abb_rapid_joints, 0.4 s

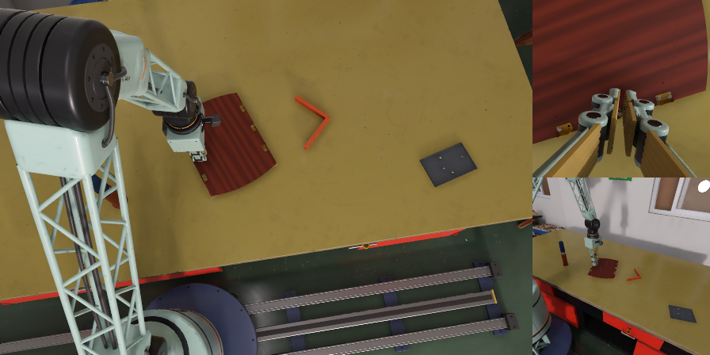R joints 16 31 130 -2 20 -98, 571 -165 60, -1 -1 -100, -99 10 1, 6. Torso joints 25. Base. Camera 107 -308 1235, 30 -3 -95, -13 -99 -1
MoveAbsJ [16.5,30.9,130.0,-2.5,19.8,-98.1], vmax, fine, tool0;
g_MoveTo 6.0;
Set_torso [25.1];
Set_base [0.0,0.0,0.0];

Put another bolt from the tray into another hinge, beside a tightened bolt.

MoveAbsJ [16.6,32.0,130.1,0.4,18.6,-101.0], vmax, fine, tool0;
g_MoveTo 0.0;
Set_base [0.0,0.2,0.0];
